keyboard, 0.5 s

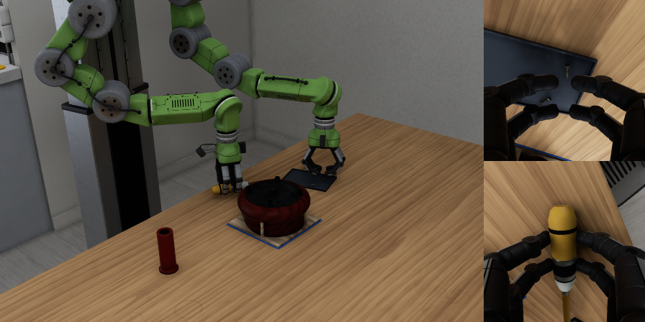R -73 857 1611, -1 100 -1, -27 0 96, 22, tips 18 -20 145, 18 18 145, -18 19 144, -18 -20 145. L 208 855 1665, -2 100 -8, 97 0 -24, 11, tips 18 14 130, 18 -14 130, -18 -13 130, -18 13 130. Base. Camera 883, -2 43 90, 100 4 0

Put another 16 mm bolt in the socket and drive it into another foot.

R> r4 x15 L> d1 f2
